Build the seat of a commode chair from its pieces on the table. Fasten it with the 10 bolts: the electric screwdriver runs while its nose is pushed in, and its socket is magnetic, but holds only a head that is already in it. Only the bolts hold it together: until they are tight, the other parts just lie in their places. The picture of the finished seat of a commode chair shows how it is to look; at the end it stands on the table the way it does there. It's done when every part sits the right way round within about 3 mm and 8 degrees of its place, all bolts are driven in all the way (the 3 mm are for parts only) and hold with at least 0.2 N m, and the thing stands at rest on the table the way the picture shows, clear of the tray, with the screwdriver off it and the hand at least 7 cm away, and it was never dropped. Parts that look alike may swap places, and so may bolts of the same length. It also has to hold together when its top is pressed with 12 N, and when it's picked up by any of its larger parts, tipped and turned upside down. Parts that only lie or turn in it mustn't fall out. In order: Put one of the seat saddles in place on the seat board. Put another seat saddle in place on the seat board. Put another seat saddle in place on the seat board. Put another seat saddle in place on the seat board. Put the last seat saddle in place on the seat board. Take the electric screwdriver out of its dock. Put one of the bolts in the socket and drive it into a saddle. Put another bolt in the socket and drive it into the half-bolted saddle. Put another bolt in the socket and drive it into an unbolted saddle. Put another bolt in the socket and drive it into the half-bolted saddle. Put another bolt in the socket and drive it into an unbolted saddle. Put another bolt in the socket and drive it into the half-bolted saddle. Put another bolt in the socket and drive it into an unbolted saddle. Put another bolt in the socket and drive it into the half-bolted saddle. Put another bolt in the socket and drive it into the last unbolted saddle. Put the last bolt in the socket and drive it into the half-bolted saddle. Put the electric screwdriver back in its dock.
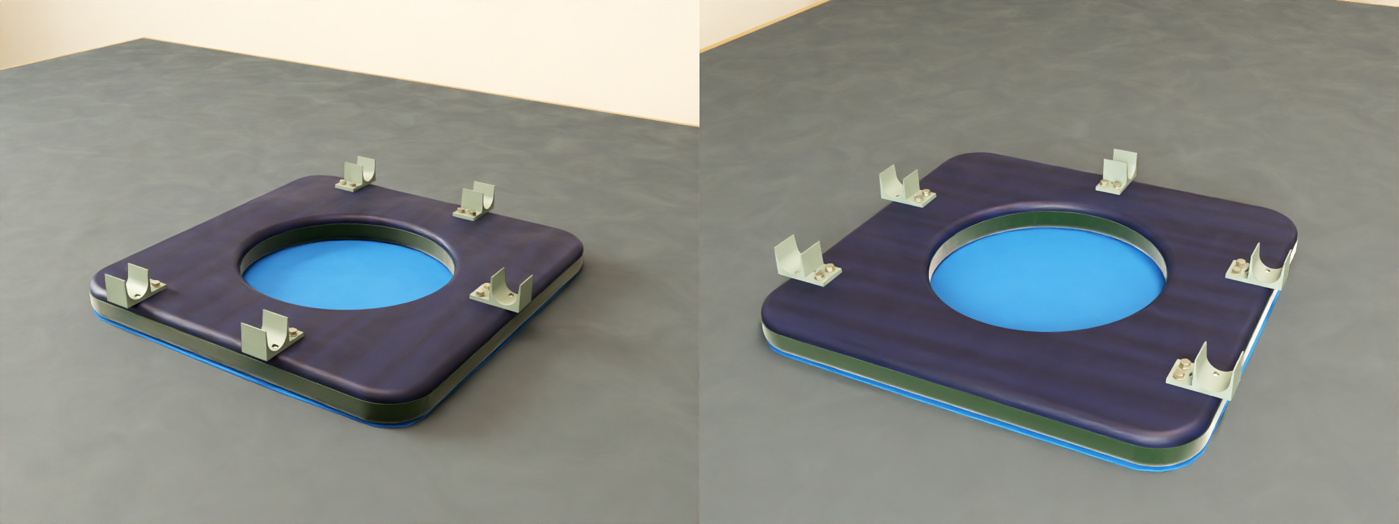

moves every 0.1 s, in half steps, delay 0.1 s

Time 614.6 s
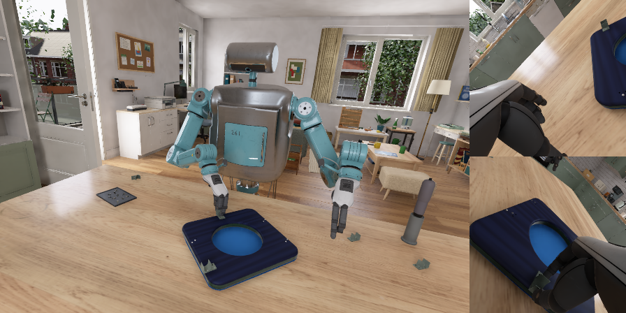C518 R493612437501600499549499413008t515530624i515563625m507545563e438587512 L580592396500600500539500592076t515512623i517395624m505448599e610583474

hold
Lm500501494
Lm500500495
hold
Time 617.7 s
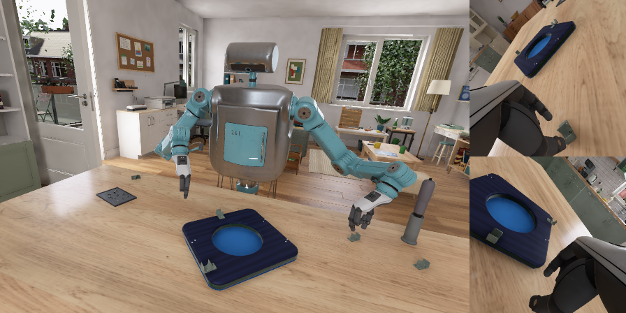C518 R455598445501600499520499402021t515521624i515572625m506543574e418581526 L615610422500600500594500533020t515478625i515428625m506457574e629576494

R395492520501522502500
R394490518502524499500
R394490518502524499500
R394490518501524502500
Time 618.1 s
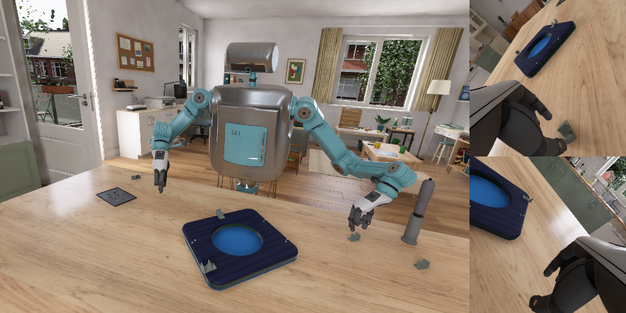C518 R432596449501600500503500400021t515521624i515572625m506543574e410575537 L615610422500600500594500533021t515478625i515428625m506457574e629576494

R394490518501524502500
R395490520500524500500
R401490518500522500500
R409490516501520502500
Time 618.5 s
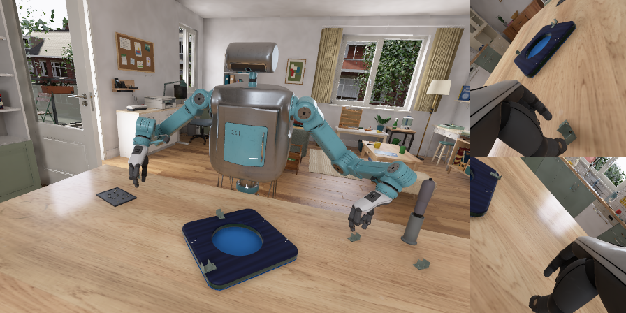C518 R410593453501600500486500401021t515521624i515572625m506543574e404569545 L615610422500600500594500533021t515478625i515428625m506457574e629576494

R429492512501516502500e493488514
R454496509500512500500
R474500505500508500500
hold
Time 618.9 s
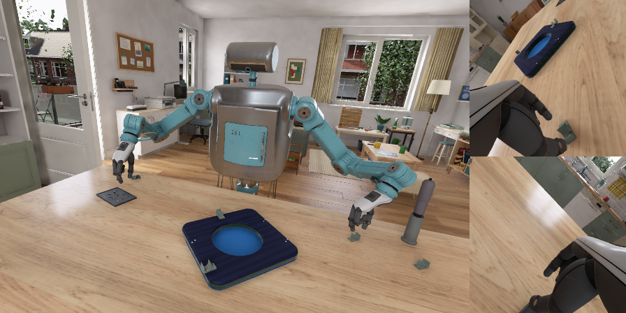C518 R399592455501600500477500403021t515521624i515572625m506543574e403567547 L615610422500600500594500533021t515478625i515428625m506457574e629576494

hold
hold
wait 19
L500502500
L500508500502502499500
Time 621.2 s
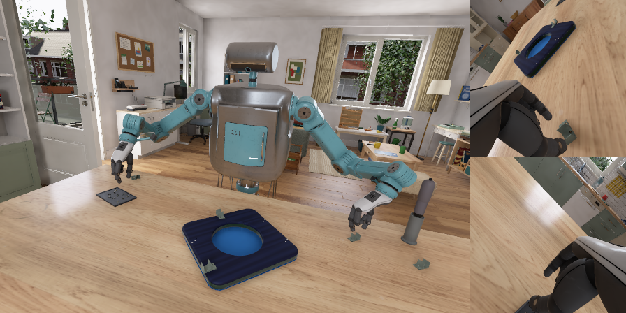C518 R399592455501600500477500403021t515521624i515572625m506543574e403567547 L615610422500600500594500533021t515478625i515428625m506457574e629576494

L500516500
L500522500500502500500
L500528500500502500500
L500528500
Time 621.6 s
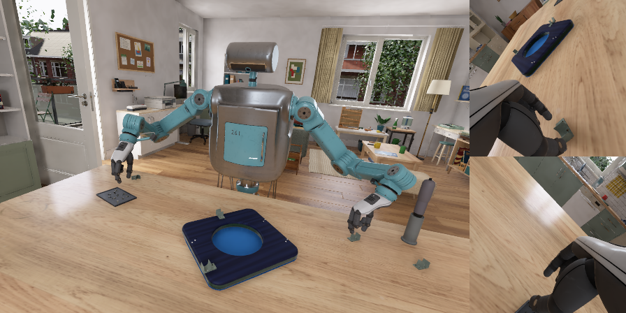C518 R399592455501600500477500403021t515521624i515572625m506543574e403567547 L615615422500600501595499531021t515478625i515428625m506457574e628576494

L499524498
L498516501
L498508501e493508499
hold
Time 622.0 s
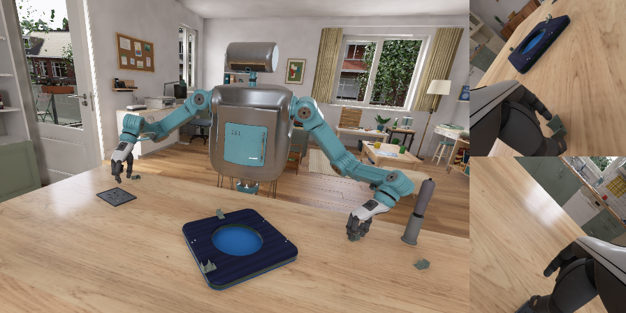C518 R399592455501600500477500403021t515521624i515572625m506543574e403567547 L615618422500600501595499531021t515478625i515428625m506457574e627577494

hold
hold
Lt500494500i500504500
Li500509500
Lt500494500i500510500
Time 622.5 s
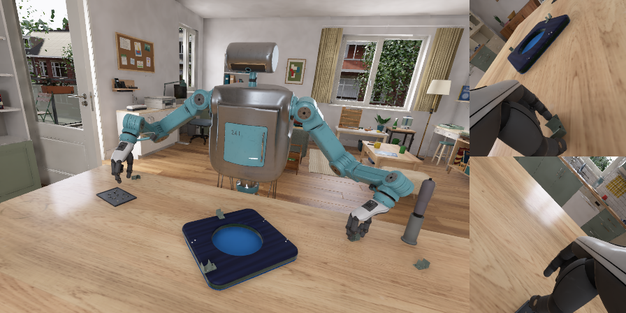C518 R399592455501600500477500403021t515521624i515572625m506543574e403567547 L615618422501600501595499531017t516476625i515430625m506457574e627578494

Lt500495500i500505500
Lt499495500i500503500
Lt500497499i500503499
Lt500495498i501507498m500500497
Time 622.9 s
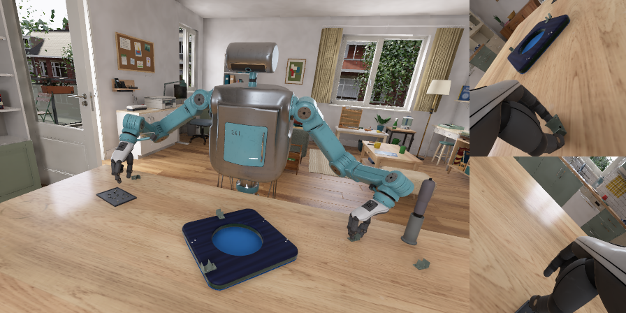C518 R399592455501600500477500403021t515521624i515572625m506543574e403567547 L615618422501600501595499531009t515471625i515436626m506457574e627578494

Lt501494498i501508498
Lt501492498i501508498m500500497
Lm500500497
Lm500500497
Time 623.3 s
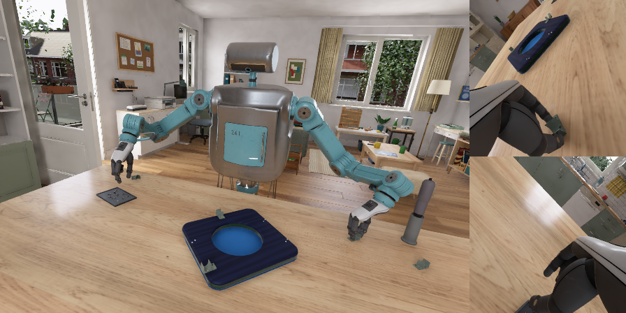C518 R399592455501600500477500403021t515521624i515572625m506543574e403567547 L615618422501600501595499531009t515471624i515438625m507456570e627578494

Lm500500497
Lm500500497
Lm500500497
Lm500500497
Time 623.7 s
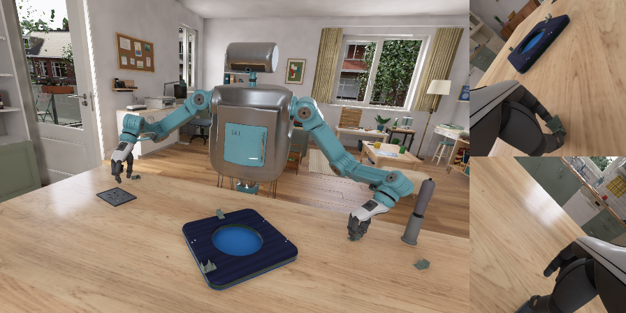C518 R399592455501600500477500403021t515521624i515572625m506543574e403567547 L615618422501600501595499531009t515471624i515438625m507456566e627578494

Lm500500497
hold
Lm500499498
hold
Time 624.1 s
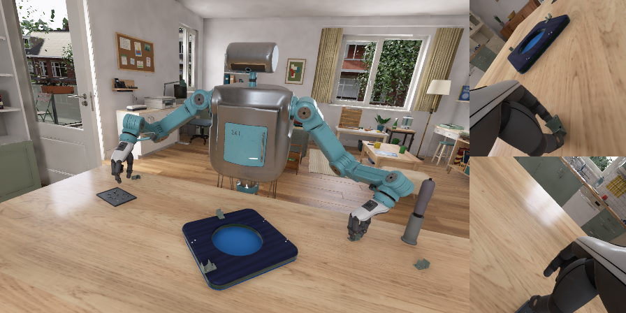C518 R399592455501600500477500403021t515521624i515572625m506543574e403567547 L615618422501600501595499531009t515471624i515438625m507455563e627578494

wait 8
L500496500
L500490500
L500476500
L499462498
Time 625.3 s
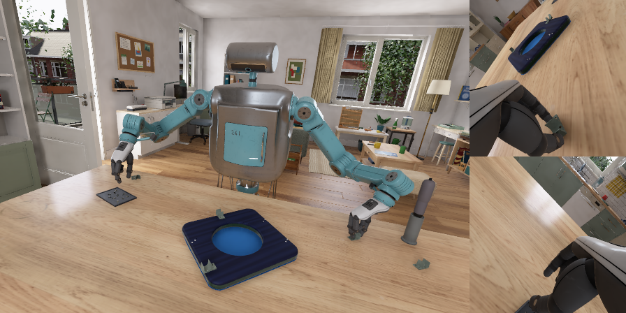C518 R399592455501600500477500403021t515521624i515572625m506543574e403567547 L615615422501600501595499531009t515471624i515438625m507455563e628577494

L493450494
L483446492
L461456487501496502500
L442468482501494502500
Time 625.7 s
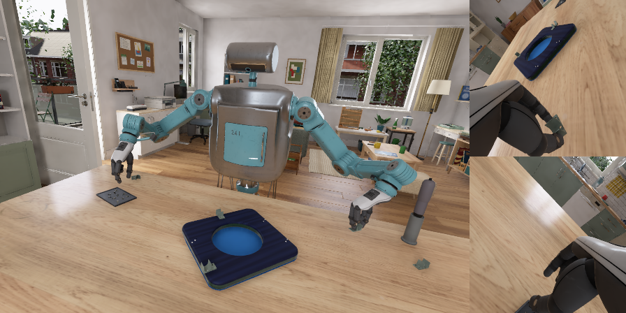C518 R399592455501600500477500403021t515521624i515572625m506543574e403567547 L611606420500600501595499532009t515471624i515438625m507455563e629575491

L421482476500492500500
L407490473500492500500
L402496471500492500500
L401498469501492502500e458522464
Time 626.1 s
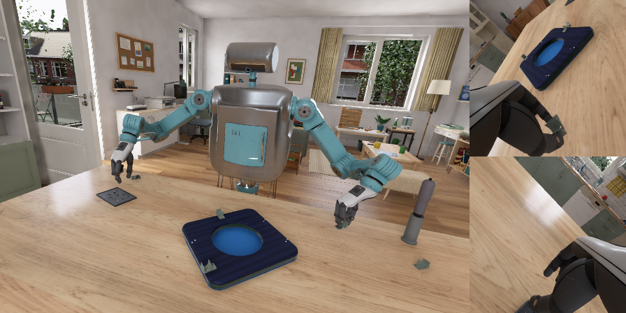C518 R399592455501600500477500403021t515521624i515572625m506543574e403567547 L590603414501600502592499538009t515471624i515438625m507455563e624578485

L400498467499490503500
L401498465498490501500
L402498467498492501500
L403498468498492501500
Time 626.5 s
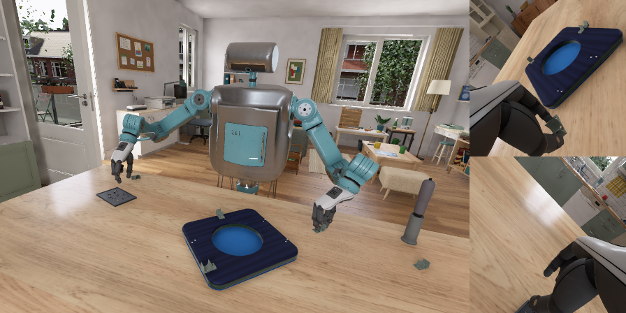C518 R399592455501600500477500403021t515521624i515572625m506543574e403567547 L569603407500600501590499544009t515471624i515438625m507455563e614582476

L414504474498492501500
L429510477498494501500
L450520485500496500500
L468526492501496502500
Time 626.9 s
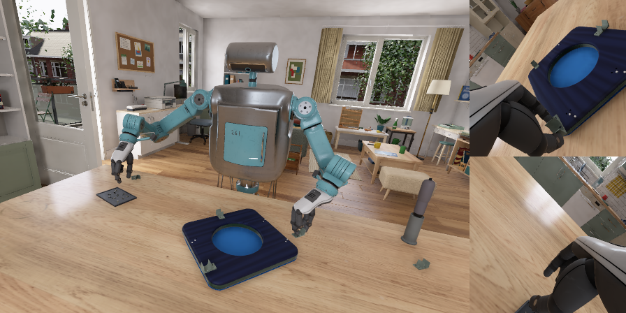C518 R399592455501600500477500403021t515521624i515572625m506543574e403567547 L556605403501600501588499548009t515471624i515438625m507455563e605583470

L485524496
L497518499e491508509
L500510500t502492498
hold
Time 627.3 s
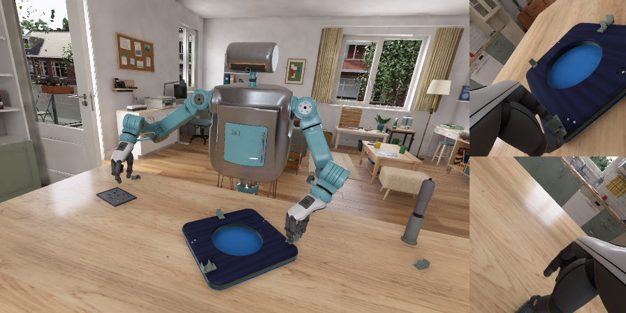C518 R399592455501600500477500403021t515521624i515572625m506543574e403567547 L554609402500600501587499549009t516471624i515438625m507455563e603585471

hold
Lt500493498
hold
hold
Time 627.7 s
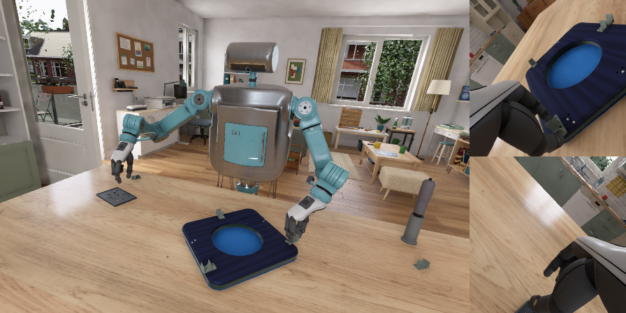C518 R399592455501600500477500403021t515521624i515572625m506543574e403567547 L554609402500600501587500549009t516471624i515438625m507455563e603585471

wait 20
Li501508498
hold
hold
hold
hold
hold
hold
hold
hold
hold
hold
hold
hold
L501502502
L497502508497502499500
L495504513496502500500
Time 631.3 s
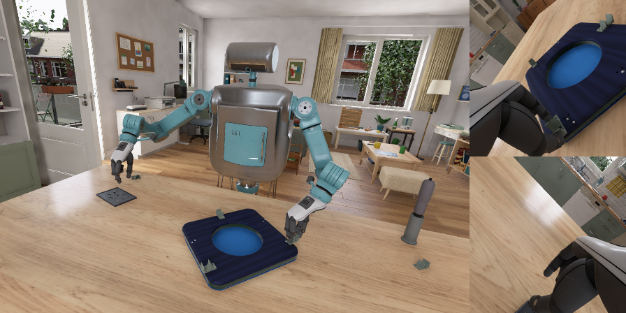C518 R399592455501600500477500403021t515521624i515572625m506543574e403567547 L554609402500600501587499549009t516471624i515438625m507455563e603585472

L491506519496504502500
L492510521496504502500
L494510516
L497510508
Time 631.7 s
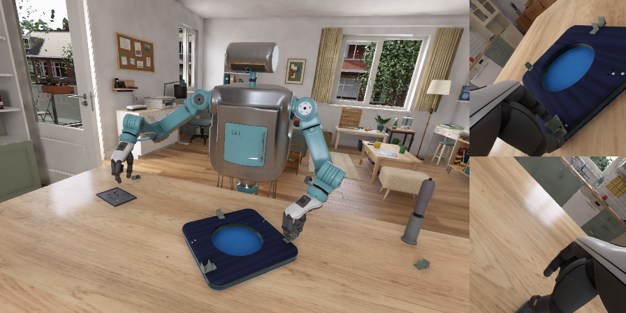C518 R399592455501600500477500403021t515521624i515572625m506543574e403567547 L553611406499600498589501546009t516471624i515438625m507455563e604587476

L496506502
L497504499t499493499
L499502498
hold
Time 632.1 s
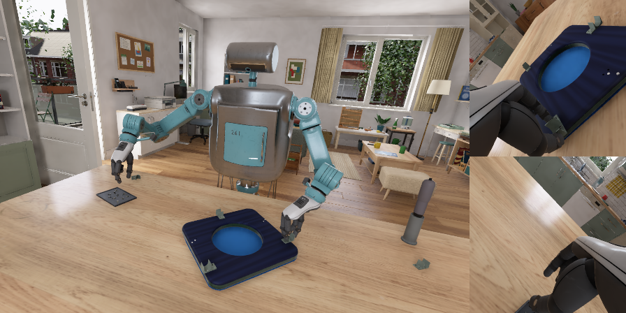C518 R399592455501600500477500403021t515521624i515572625m506543574e403567547 L552612407499600498589501546009t515471624i515438625m507455563e603587476

L500502500t501492498
L498504501
L497504499
L497502499
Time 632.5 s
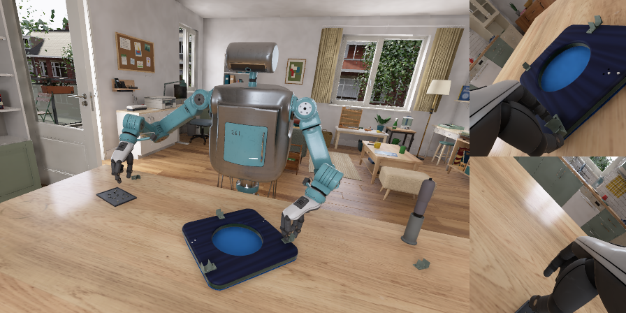C518 R399592455501600500477500403021t515521624i515572625m506543574e403567547 L552612407499600498589501546009t515471624i515439625m507455563e603587476

L499502498
hold
L503502501
L501502502
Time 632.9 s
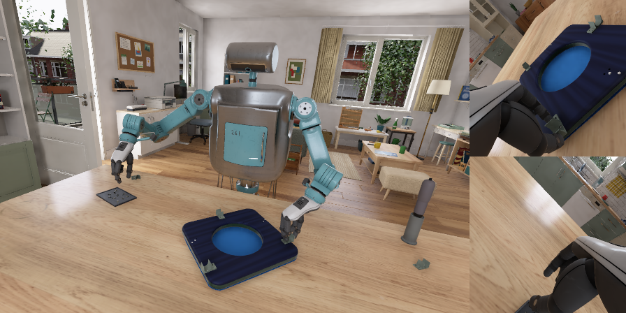C518 R399592455501600500477500403021t515521624i515572625m506543574e403567547 L552612406499600498589501546009t515471624i515439625m507455563e603587476

L498502501
L497504499
L499502498
L501502497
